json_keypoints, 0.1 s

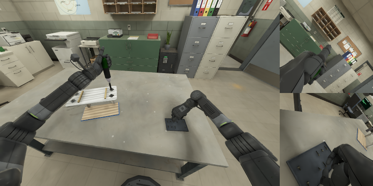R 520 -201 783, 6 4 -100, -48 88 0, 3, tips 18 34 107, 18 60 108, 6 43 74, -10 40 66, -21 40 59. L 624 231 1176, 54 -84 7, -83 -55 -11, 0, tips 65 -95 80, 22 -44 80, 5 -41 79, -11 -38 77, -29 -46 78. Base. Head 7 38. Camera 105 12 1378, 75 10 -65, 13 -99 -1
{"right": {"points": [512.6, -204.8, 902.4, 525.5, -210.6, 782.7, 514.5, -190.4, 782.8], "thumb": [17.7, 33.8, 106.6], "index": [18.1, 60.3, 107.6], "middle": [6.1, 43.3, 74.1], "ring": [-9.9, 40.5, 66.0], "little": [-21.5, 39.5, 59.2]}, "left": {"points": [558.7, 331.9, 1168.4, 615.4, 225.9, 1175.2, 632.0, 236.8, 1177.4], "thumb": [65.4, -95.0, 79.6], "index": [21.6, -43.6, 79.6], "middle": [4.9, -41.1, 78.9], "ring": [-11.1, -37.8, 77.1], "little": [-28.6, -46.2, 77.7]}, "base": [0.0, 0.0, 0.000], "head": [0.129, 0.659]}

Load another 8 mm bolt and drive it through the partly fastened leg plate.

{"right": {"points": [512.4, -205.0, 902.9, 525.4, -210.8, 783.2, 514.4, -190.6, 783.2], "index": [18.0, 60.0, 107.4], "middle": [5.7, 43.6, 73.7], "ring": [-10.0, 40.8, 65.6], "little": [-21.3, 39.5, 59.2]}, "left": {"points": [558.9, 332.5, 1168.4, 615.1, 226.2, 1174.4, 632.2, 237.3, 1176.6], "thumb": [64.0, -95.7, 79.8], "index": [21.7, -43.8, 74.9], "middle": [5.6, -42.6, 74.1], "ring": [-11.2, -38.7, 72.7], "little": [-28.7, -45.9, 76.3]}}
